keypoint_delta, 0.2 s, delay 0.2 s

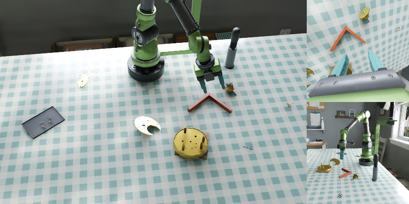R 231 1066 984, 33 94 -5, 94 -33 3, 60. Camera 1974, 0 76 65, 100 0 0

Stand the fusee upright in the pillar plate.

R536503521484497480481513526
